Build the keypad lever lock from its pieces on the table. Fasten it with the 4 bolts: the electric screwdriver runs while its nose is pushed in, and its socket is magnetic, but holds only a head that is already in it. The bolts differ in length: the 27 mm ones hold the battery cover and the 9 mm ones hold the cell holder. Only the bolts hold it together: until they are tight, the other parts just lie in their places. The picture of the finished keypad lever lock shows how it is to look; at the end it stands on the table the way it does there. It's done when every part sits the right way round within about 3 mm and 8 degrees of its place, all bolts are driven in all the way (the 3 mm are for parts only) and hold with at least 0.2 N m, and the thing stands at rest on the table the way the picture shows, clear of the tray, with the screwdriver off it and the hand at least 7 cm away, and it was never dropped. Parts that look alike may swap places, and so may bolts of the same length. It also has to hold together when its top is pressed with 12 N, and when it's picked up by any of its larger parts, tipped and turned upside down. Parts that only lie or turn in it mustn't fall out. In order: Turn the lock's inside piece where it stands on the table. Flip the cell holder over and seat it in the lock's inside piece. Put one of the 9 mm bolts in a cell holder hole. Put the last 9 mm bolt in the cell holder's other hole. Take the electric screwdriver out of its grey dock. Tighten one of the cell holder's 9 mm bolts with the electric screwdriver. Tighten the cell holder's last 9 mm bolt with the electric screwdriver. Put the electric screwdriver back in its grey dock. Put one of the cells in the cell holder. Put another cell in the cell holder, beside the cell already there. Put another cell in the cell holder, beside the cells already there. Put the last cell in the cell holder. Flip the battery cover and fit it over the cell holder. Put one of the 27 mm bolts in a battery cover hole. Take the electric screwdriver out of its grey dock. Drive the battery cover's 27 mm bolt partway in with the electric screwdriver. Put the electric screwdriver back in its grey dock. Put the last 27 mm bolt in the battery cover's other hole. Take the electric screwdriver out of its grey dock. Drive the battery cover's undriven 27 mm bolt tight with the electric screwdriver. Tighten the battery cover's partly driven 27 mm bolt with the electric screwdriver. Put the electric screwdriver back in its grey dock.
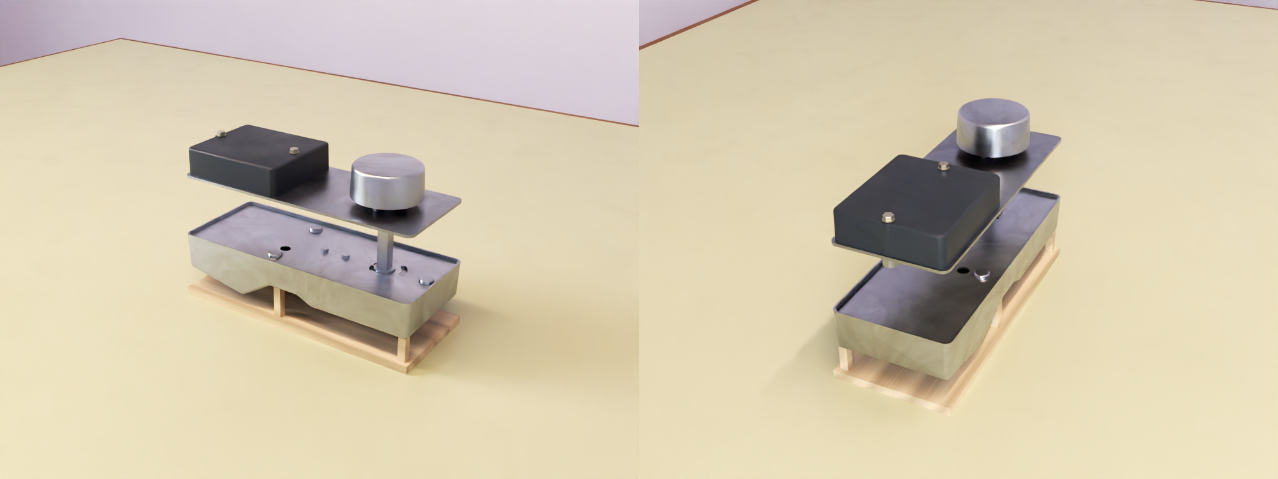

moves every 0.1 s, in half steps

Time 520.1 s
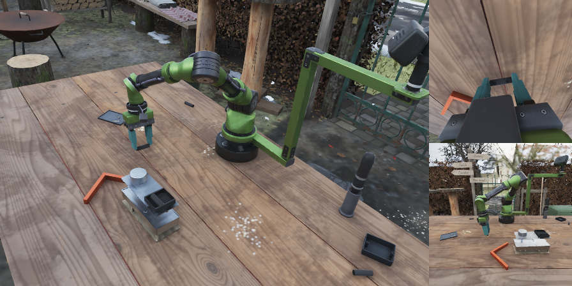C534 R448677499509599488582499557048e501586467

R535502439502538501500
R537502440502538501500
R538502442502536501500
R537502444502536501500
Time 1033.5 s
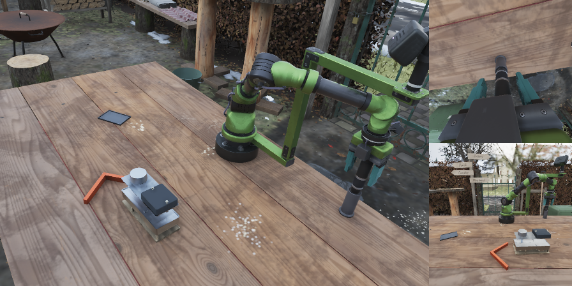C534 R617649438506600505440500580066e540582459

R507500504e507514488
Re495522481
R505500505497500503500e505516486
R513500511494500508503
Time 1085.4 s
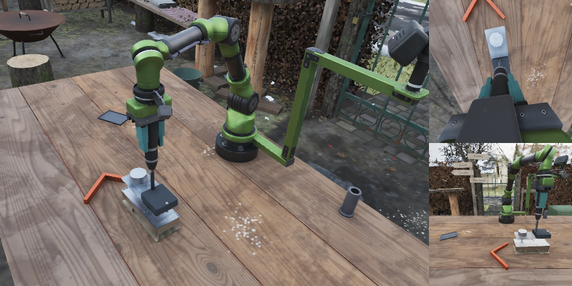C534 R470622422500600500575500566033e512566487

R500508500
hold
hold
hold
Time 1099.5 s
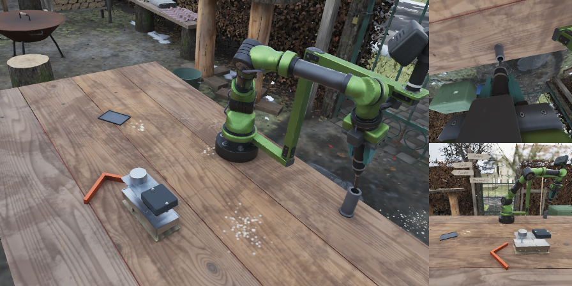C534 R608627431529593523440500580033e530576465

Re480536466
Re487528475
hold
hold
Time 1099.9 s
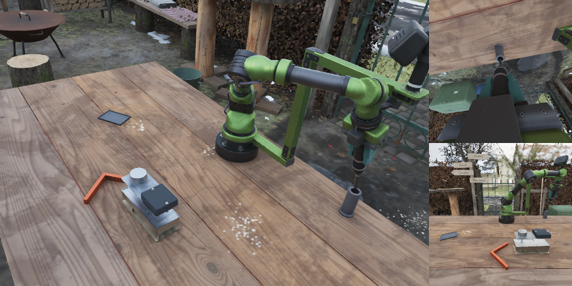C534 R608627431529593523440500580033e527581460

hold
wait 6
Re498506494
Re494516487
Re493522483
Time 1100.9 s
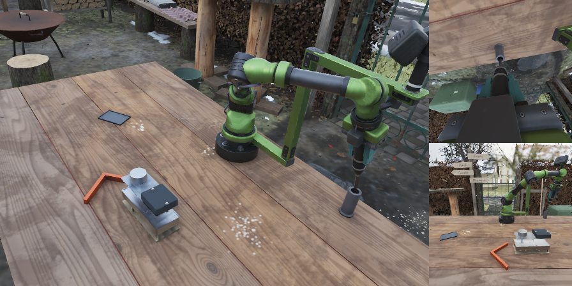C534 R608627431529593523439500580033e526583459

R502504501e496520485
R505514503
R508522506
R508526506501500502500
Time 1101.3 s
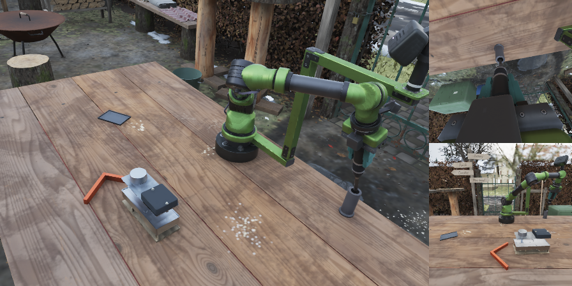C534 R609631432529593523440499580033e525586457

R508526506
R508526506498500501500
R507526504498500501500e500512492
R505524505499500502500
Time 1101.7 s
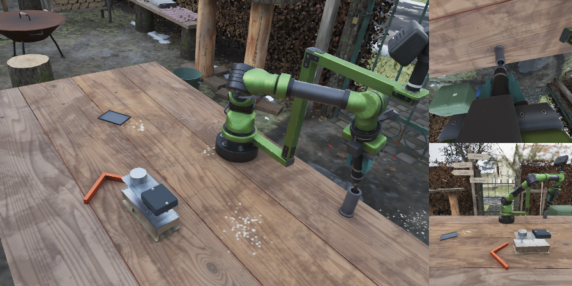C534 R611637433528593522440499580033e525588455

R506520507497500503500
R508518506497500505500
R508516506497500505500
R508514506495500505500
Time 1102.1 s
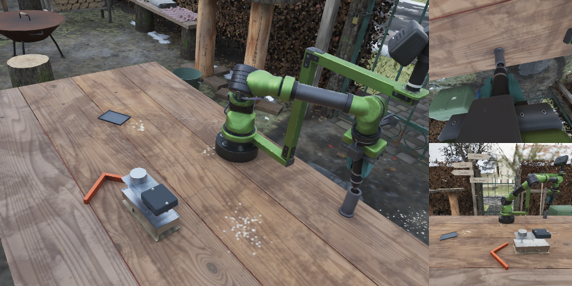C534 R613641435525595519440499580033e527588455

R510514506493500506500
R510514506494500508500
R510516506494500508500
R508514506494500508500
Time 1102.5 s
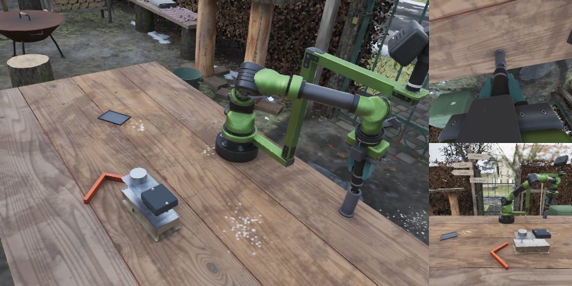C534 R615645436519597515439499580033e531587455

R508512506492500510500
R510510508492500510500
R510508508492500510500e523498502
R511506509492500510500
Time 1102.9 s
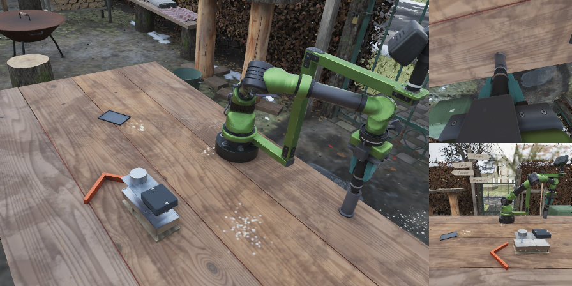C534 R617647438511599509440499580033e536586456

R513502511492500510500
R513502509492500510500e528496505
R510502508491500511500
R510506508492500508500e522504498
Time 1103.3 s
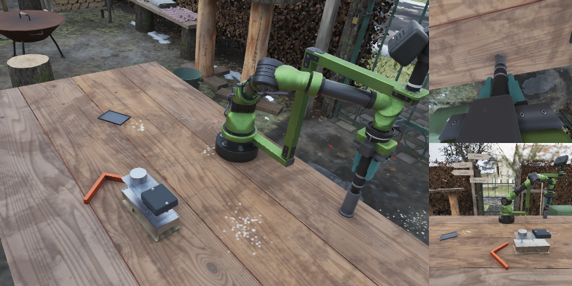C534 R619648440502600502440499580033e543584457

R508506506493500506500
R503502503
hold
hold
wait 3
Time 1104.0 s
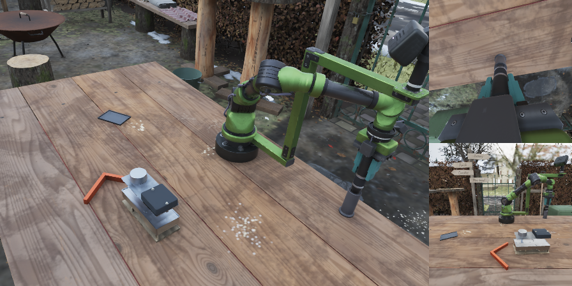C534 R620649440500600500440500580033e544585457

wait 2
R500500500
R500502500
R500504500
R500504500
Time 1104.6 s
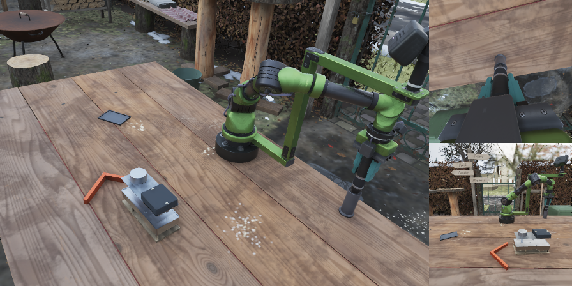C534 R620650440500600501440500580033e544585457

R500504500
R500504500
R501504498
hold
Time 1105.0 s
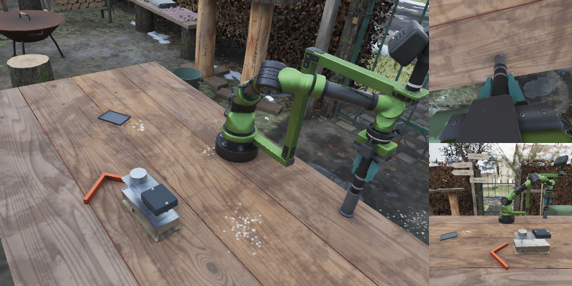C534 R620650440500600501440499580033e545586457

hold
hold
R500504500
hold
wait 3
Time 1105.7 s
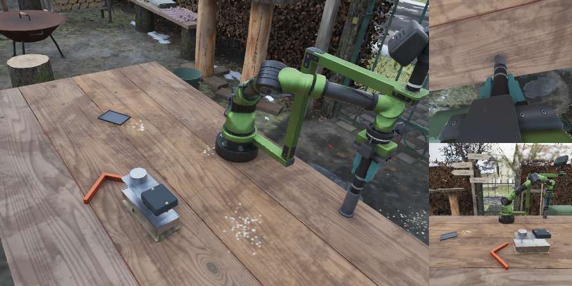C534 R620650440500600501440500580033e545586457

hold
R499506498500500500535
R499504498
R499502498500500500537
R497498497501500498500
R490490492505500495500
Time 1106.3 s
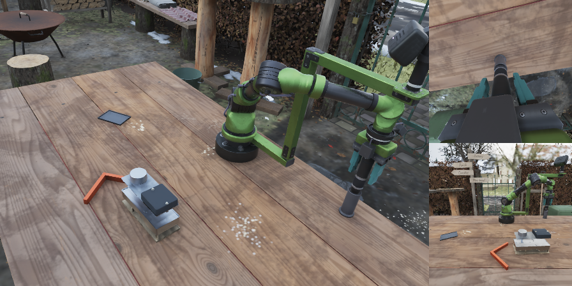C534 R620650440500600501440499580062e544586457

R479490485508500490500
R473494478510500485500
R466498476512500484500
R462498473512500484500
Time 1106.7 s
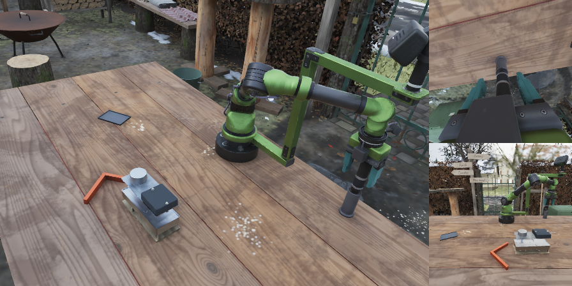C534 R614649436510599508440499580070e535587455

R456496468511500487500e446518492
R449492466508500490500
R444490463506500492500
R447490465507500494500
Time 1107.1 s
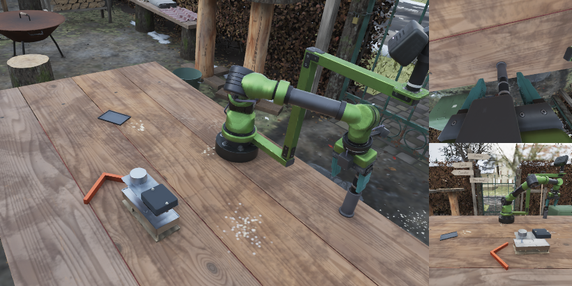C534 R605647430518597514440500580070e523589455

R457492470505500495500e469510500
R469494479
R482496486501500498500
hold
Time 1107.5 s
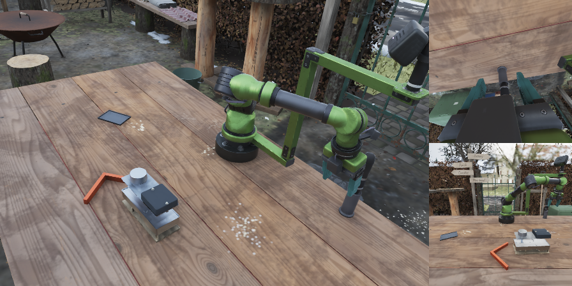C534 R597646424522596517440500580070e518591455

hold
hold
hold
hold
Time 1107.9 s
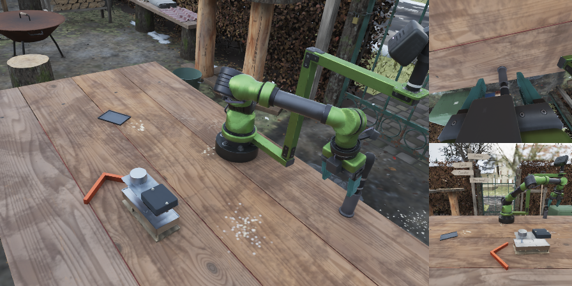C534 R596645423522596517440500580070e518591455

hold
hold
hold
hold
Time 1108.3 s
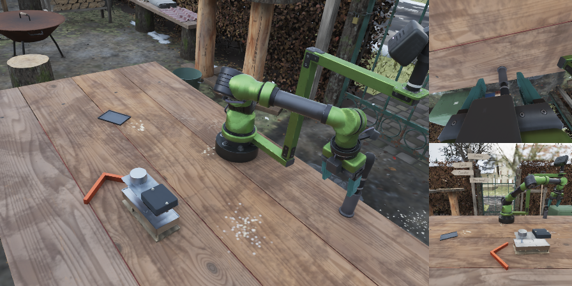C534 R596645423522596517440500580070e518591455

done
